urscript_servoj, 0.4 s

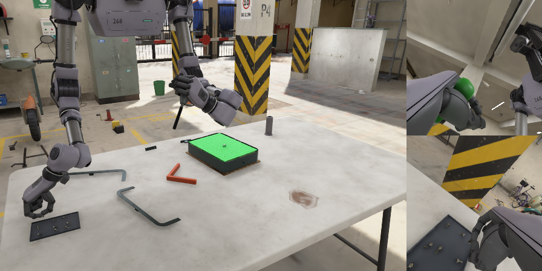R joints -7 9 63 -31 -63 111, 292 -457 29, 1 1 -100, -7 -100 -1, 0, tips 15 40 108, 21 51 109, 5 44 65, -12 42 58, -28 39 53. L joints 13 -1 76 129 -106 -27, 360 19 446, -74 -65 19, -52 37 -77, 4, tips 14 -21 127, 20 -36 117, 5 -44 78, -11 -39 75, -27 -36 72. Torso joints 666. Base. Camera 1283 -432 641, -79 49 -37, 53 85 -1
servoj([-0.1305, 0.1621, 1.1003, -0.5422, -1.0930, 1.9452]) # right
rq_move(255) # right
set_thumb([0.015, 0.040, 0.108]) # right
set_index([0.021, 0.051, 0.109]) # right
set_middle([0.005, 0.044, 0.065]) # right
set_ring([-0.012, 0.042, 0.058]) # right
set_little([-0.028, 0.039, 0.053]) # right
servoj([0.2308, -0.0227, 1.3332, 2.2437, -1.8519, -0.4707]) # left
rq_move(243) # left
set_thumb([0.014, -0.021, 0.127]) # left
set_index([0.020, -0.036, 0.117]) # left
set_middle([0.005, -0.044, 0.078]) # left
set_ring([-0.011, -0.039, 0.075]) # left
set_little([-0.027, -0.036, 0.072]) # left
set_torso([0.666])
set_base([0.000, 0.000, 0.0000])

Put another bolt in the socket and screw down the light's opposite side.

servoj([-0.2099, 0.1617, 1.3099, -0.4602, -1.0721, 1.8059]) # right
set_thumb([0.016, 0.043, 0.107]) # right
set_index([0.021, 0.047, 0.107]) # right
set_ring([-0.011, 0.041, 0.059]) # right
set_little([-0.027, 0.039, 0.053]) # right
servoj([0.2377, -0.0282, 1.3202, 2.2344, -1.8556, -0.4854]) # left
rq_move(255) # left
set_thumb([0.014, -0.026, 0.127]) # left
set_index([0.020, -0.035, 0.117]) # left
set_middle([0.005, -0.044, 0.074]) # left
set_ring([-0.011, -0.040, 0.066]) # left
set_little([-0.028, -0.038, 0.059]) # left
